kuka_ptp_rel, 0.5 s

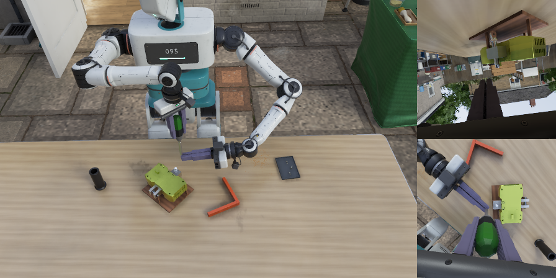R joints 103 7 -84 85 -78 98 42, 430 26 265, 0 0 -100, 60 -80 0, 32. L joints 42 51 -70 93 -25 46 -106, 430 37 123, 3 -99 -13, 100 3 0, 2. Torso joints 340. Base. Camera 1278 155 1173, -67 -2 -75, 1 100 -3

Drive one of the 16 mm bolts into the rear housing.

R: PTP_REL {A1 -0.33, A2 0.24, A3 -0.19, A4 0.66, A5 -0.24, A6 -0.34, A7 0.33}
R: GRIP(0.2)
